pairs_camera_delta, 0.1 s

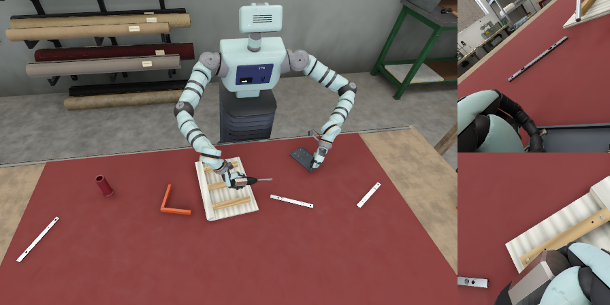R 63 121 1053, 88 9 47, -27 91 33, 24, tips 11 19 104, 19 58 105, 3 54 105. L 411 73 1237, -23 67 70, 23 -66 71, 0, tips 15 -34 89, 16 -45 91, 6 -38 53. Base. Camera 981, 1 -66 -75

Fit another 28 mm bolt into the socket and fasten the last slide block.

R: position x=+0 y=-1 z=+0 rotation rx=+0.0 ry=+0.1 rz=-0.1 grip=-15 thumb thumb_x=+4 thumb_y=+22 thumb_z=-6 index index_x=-2 index_y=-18 index_z=-6 middle middle_x=+0 middle_y=-6 middle_z=-2 | L: position x=+0 y=-1 z=-2 thumb thumb_x=+3 thumb_y=-16 thumb_z=-11 index index_x=+3 index_y=+15 index_z=-11 middle middle_x=+0 middle_y=+0 middle_z=+0 | base forward=+0 left=+0 turn_left=+0.0
